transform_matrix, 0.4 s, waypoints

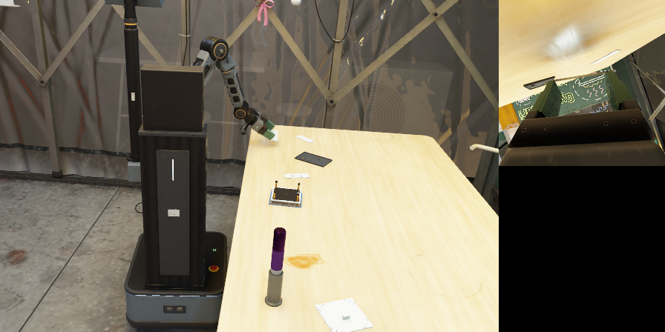R 268 -425 824, 8 -80 -59, 98 -6 21, 73. Base. Camera -1890 -189 1613, 91 -6 -41, -4 -100 5
matrix: 0.199 0.977 0.078 0.268 0.592 -0.056 -0.804 -0.425 -0.781 0.207 -0.590 0.824; gripper: 0.073
base: 0.000 0.000 0.000

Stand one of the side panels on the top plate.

matrix: 0.563 0.823 -0.074 0.193 0.452 -0.381 -0.807 -0.430 -0.692 0.421 -0.586 0.843; gripper: 0.066
